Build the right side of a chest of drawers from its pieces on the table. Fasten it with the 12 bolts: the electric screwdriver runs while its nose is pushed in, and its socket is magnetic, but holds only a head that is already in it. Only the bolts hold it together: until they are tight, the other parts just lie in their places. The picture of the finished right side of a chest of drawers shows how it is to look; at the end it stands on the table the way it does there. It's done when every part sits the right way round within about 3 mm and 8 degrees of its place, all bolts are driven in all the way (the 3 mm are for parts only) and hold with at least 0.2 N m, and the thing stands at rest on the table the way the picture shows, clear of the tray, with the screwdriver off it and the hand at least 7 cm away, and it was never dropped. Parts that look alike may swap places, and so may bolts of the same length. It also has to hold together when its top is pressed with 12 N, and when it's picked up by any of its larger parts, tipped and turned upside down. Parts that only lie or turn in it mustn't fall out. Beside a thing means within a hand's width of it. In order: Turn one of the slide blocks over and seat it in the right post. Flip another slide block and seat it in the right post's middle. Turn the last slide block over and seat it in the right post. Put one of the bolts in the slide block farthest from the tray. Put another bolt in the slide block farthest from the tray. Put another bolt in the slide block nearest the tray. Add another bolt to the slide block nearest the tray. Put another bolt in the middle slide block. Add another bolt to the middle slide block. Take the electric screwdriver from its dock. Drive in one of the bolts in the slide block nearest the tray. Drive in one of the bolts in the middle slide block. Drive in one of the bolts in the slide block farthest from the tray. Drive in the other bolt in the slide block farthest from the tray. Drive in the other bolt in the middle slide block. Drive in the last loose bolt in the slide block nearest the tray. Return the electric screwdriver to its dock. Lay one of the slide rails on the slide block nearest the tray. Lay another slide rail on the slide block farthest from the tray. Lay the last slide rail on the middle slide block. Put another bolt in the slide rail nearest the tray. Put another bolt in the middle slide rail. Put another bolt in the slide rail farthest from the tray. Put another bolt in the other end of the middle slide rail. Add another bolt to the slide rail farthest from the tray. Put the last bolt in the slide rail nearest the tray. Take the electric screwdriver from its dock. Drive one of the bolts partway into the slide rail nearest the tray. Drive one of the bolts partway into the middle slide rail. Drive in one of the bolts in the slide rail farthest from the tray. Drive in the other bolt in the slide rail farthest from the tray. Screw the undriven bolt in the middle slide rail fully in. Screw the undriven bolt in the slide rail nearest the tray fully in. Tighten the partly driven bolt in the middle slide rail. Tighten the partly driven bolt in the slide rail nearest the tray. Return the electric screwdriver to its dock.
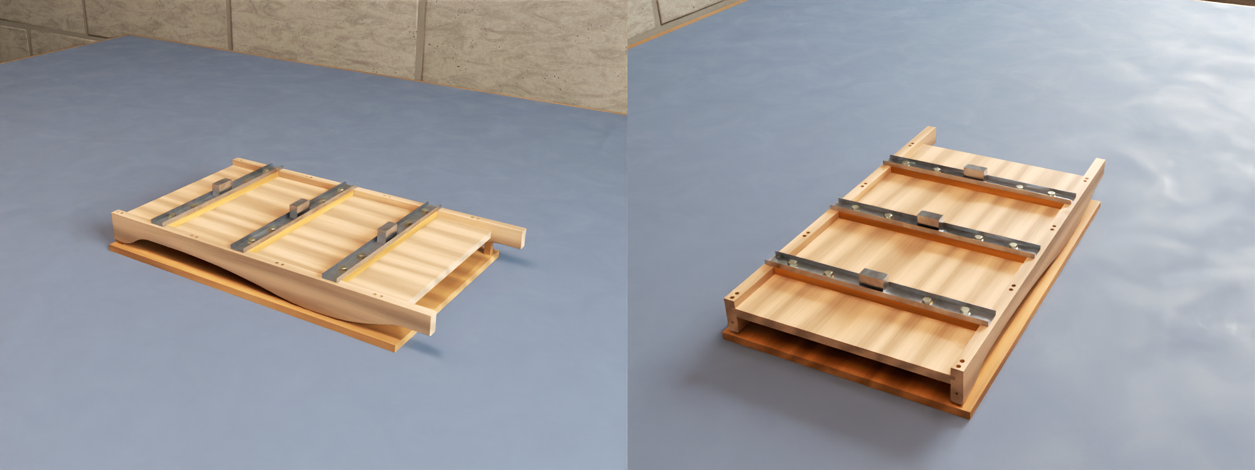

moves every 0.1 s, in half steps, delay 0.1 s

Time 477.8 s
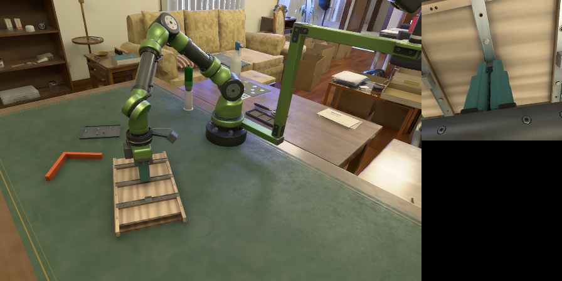C532 R461631405501600501533500406007e468538473

R500504500501508498500
R500504500500504500500
R502504501500498500500
hold
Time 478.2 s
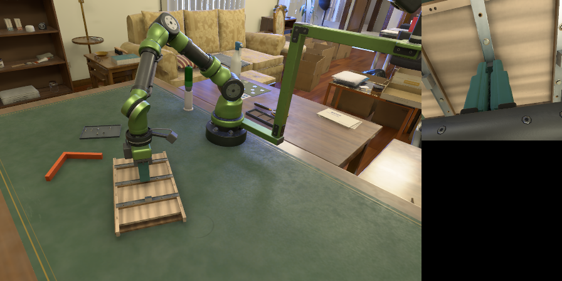C532 R461631405501600501531501405007e468538473

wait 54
R500504500
R500502500500500500515
R500502500500500500507
hold
hold
hold
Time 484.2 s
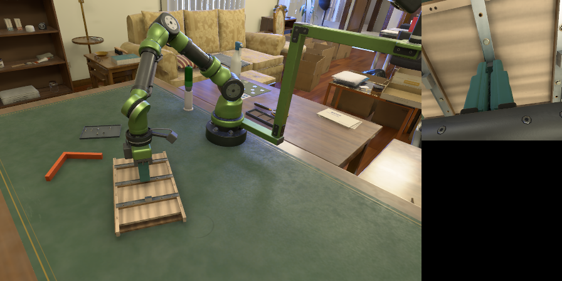C532 R460631405501600501532501405011e468538473

hold
R500498500
R500492500
R499484502498498499500e498498511
R493474508499496497500
